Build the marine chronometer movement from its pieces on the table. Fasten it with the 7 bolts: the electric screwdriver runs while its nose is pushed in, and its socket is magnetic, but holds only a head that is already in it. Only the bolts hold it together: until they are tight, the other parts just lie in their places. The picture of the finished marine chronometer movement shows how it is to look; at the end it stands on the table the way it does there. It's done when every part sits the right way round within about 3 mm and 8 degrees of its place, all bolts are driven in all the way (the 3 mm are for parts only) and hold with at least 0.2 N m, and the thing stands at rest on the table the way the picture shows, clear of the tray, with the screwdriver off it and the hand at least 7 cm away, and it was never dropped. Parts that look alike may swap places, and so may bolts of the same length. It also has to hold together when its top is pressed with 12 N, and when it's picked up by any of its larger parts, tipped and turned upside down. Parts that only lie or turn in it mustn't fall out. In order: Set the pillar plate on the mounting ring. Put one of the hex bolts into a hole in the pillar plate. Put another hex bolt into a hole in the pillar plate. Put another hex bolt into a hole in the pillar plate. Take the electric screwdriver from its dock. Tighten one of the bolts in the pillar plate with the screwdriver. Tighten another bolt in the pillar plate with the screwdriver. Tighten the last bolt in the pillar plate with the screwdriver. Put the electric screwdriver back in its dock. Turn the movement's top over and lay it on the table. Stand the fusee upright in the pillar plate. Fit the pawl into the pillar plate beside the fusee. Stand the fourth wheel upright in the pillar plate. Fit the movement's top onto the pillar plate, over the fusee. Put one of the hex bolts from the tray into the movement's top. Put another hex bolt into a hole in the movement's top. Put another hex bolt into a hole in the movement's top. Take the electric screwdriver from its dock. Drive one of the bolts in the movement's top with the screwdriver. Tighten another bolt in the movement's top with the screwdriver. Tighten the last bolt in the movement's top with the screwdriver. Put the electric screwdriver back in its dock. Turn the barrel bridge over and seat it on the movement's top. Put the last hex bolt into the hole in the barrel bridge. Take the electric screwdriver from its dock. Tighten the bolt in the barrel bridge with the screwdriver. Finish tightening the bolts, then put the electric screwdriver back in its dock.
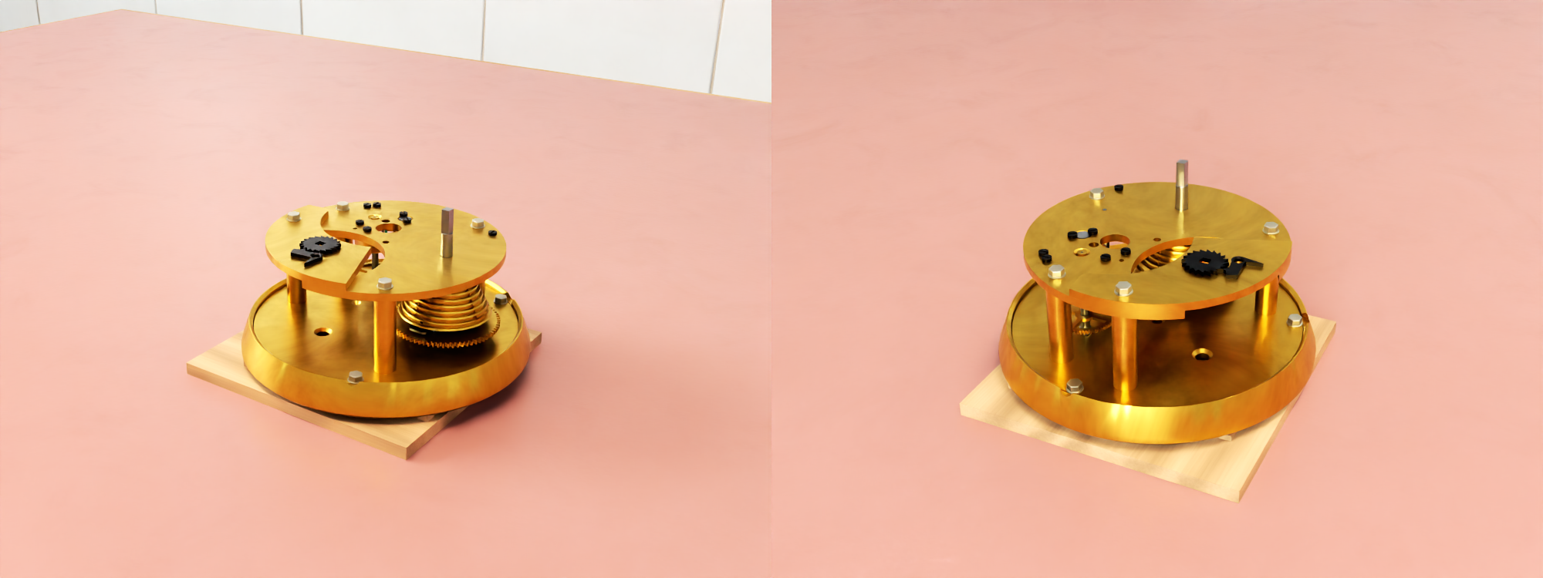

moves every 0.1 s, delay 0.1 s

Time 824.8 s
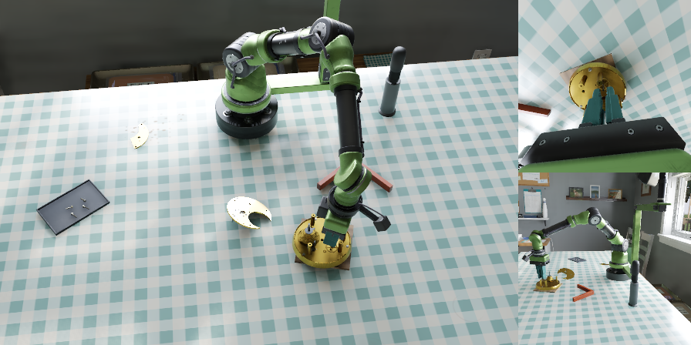C550 R539789445490599505467502406011e536704514

R500508501
R500505501
R499503500
hold
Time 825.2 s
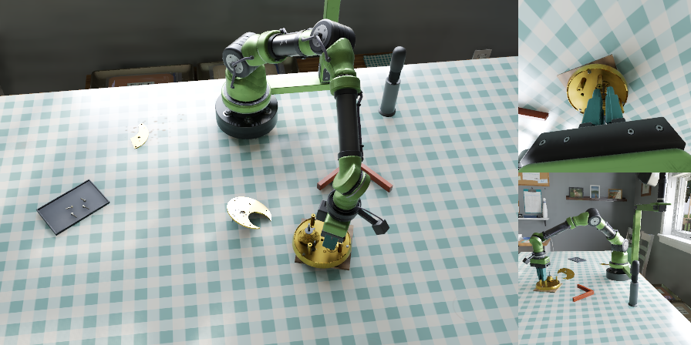C550 R538792445490599505467502406011e537705513

R500500500
R501500500500500500489
hold
R500500500
hold
